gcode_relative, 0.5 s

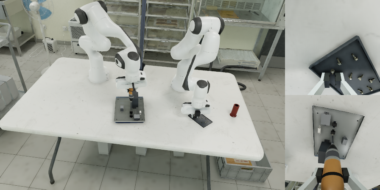R 458 1 208, -16 -6 -99, 33 -94 1, 35. L 430 453 16, -1 0 -100, -15 99 0, 10. Camera 1648 196 1075, -80 -8 -60, -13 99 4

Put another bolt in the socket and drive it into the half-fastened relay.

T1 G91 G1 X0.0 Y0.0 Z1.0 A0.0 B0.0 C0.0 S0.1
T2 G91 G1 X0.8 Y0.3 Z0.0 A0.0 B0.0 C0.0 S0.0
